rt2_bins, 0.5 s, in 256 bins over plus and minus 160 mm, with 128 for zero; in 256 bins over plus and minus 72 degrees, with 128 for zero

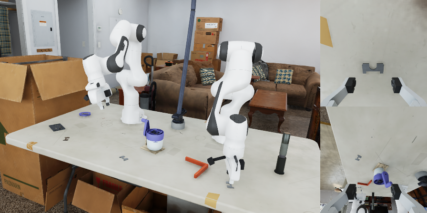R 515 -260 255, -7 30 -95, -98 -21 0, 62. L 564 468 47, 0 0 -100, -95 -32 0, 64. Camera 1617 576 662, -87 -39 -28, -42 91 4

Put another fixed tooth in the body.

0 128 128 128 128 128 128 56 129 128 112 128 128 129 51
